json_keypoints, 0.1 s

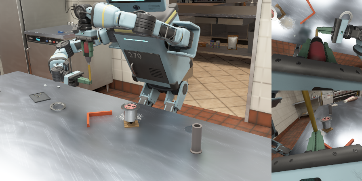R 474 -81 165, -19 97 -11, 98 20 0, 2. L 473 -69 318, -2 -1 -100, 2 -100 1, 36. Base. Camera 1439 1007 630, -73 -59 -34, -62 79 -3
{"right": {"points": [497.2, -198.0, 178.1, 463.2, -83.2, 164.8, 484.6, -78.9, 164.8]}, "left": {"points": [475.2, -68.2, 437.7, 473.8, -97.1, 318.0, 472.9, -41.5, 317.5]}, "base": [0.0, 0.0, 0.000]}

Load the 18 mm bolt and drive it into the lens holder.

{"right": {"points": [496.8, -198.1, 177.7, 463.7, -83.1, 164.6, 483.3, -79.2, 164.6]}, "left": {"points": [474.0, -68.6, 439.6, 472.8, -92.5, 319.8, 472.1, -47.0, 319.4]}, "base": [0.0, 0.2, 0.000]}
